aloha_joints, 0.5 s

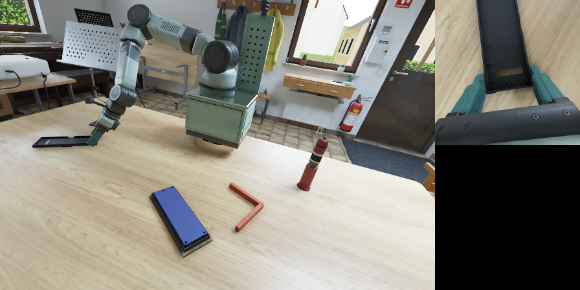R joints 93 73 39 119 -157 42 -61, 283 -449 19, 37 -46 -81, -78 -63 0, 72. Camera 804 250 458, -84 -25 -49, -35 93 12
[1.617, 1.274, 0.684, 2.076, -2.736, 0.742, -1.063, 0.76]

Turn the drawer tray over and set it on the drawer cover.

[1.536, 1.096, 0.742, 2.167, -2.456, 0.755, -1.042, 0.72]
